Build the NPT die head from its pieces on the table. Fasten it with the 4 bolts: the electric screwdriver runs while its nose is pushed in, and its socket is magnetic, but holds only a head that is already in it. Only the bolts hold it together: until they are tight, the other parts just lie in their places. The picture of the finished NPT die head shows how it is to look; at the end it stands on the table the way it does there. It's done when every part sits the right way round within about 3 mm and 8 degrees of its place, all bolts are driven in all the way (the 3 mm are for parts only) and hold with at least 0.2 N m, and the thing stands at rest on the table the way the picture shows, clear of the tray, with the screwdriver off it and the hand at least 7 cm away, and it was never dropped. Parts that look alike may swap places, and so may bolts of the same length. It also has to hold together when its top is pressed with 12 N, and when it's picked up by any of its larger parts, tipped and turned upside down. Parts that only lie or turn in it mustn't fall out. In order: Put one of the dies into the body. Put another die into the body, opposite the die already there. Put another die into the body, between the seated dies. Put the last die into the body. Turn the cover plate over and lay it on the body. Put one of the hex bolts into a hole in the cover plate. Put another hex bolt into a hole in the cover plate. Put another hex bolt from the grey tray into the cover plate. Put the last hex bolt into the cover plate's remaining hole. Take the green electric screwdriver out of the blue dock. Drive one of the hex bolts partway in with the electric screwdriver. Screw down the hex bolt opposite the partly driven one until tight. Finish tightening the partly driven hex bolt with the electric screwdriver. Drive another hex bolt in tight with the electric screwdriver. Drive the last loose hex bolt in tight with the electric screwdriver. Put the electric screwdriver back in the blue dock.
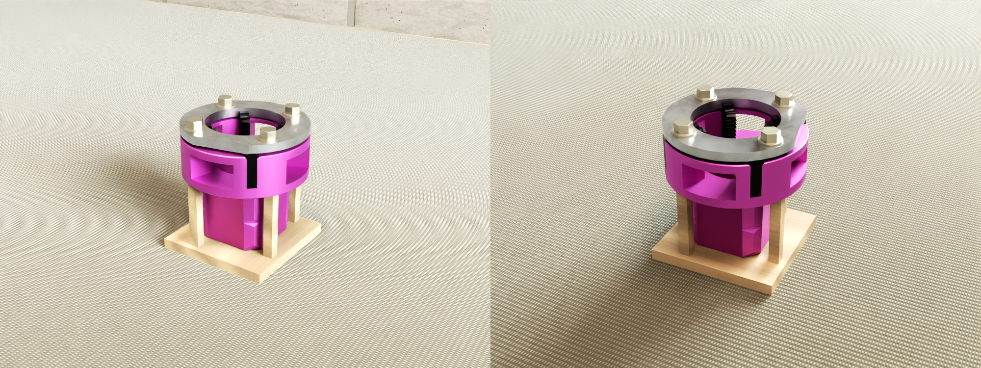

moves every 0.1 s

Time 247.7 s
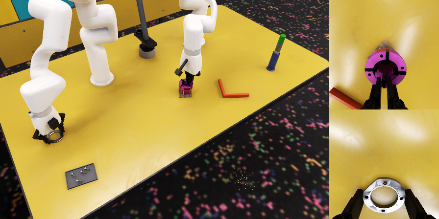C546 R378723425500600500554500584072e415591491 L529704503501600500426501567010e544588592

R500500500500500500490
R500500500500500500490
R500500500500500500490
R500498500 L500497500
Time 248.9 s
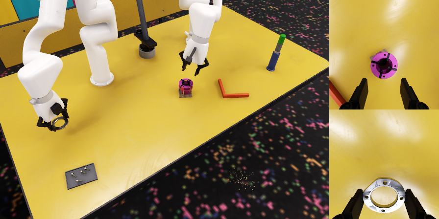C546 R389704431509599506546490588071e409584509 L528690502477596484409485539062e545585605

R547485523507489487500 L501480500493467532500
R549485524507489486500 L501479500496468534500
R550485524507489486500 L500478499499470536500
R550486523507489486500 L500479500501473538500
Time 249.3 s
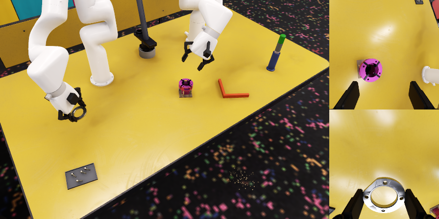C546 R408698440525595518529475592071e406583518 L528682502447576462418443501084e546583614

R550485524506489485500 L501478500503475540500
R548486524505489485500 L501477500505479540500
R548485524504490484500 L501476499507481542500
R548485523505490484500 L501477500508485543500
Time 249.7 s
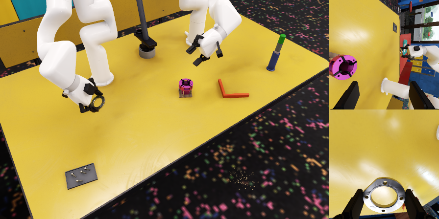C546 R428693450540587529509465593071e404583523 L529672502426542447465409476084e547583616

R549485523504491484500 L502478501509488544500
R549485524504491484500 L502479501509492542500
R548485524503491483500 L502481501509496538500
R550484524502491482500 L502487501507499529500
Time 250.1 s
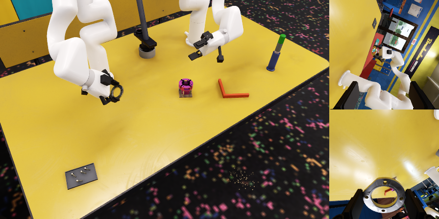C546 R447686460554575539488461591071e403583526 L529664502419506441520409463084e551584609

R549484523502493483500 L502491501504500519500
R548485524502493483500 L500496501502501510500
R549484524502493482500
R548484524501493482500
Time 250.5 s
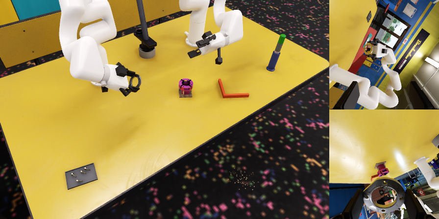C546 R467680470565560547470464588071e402584526 L530662503419498442531413460084e552585605

R547484524501494482500
R548484524501495482500
R548485523501496481500
R549485524500496481500
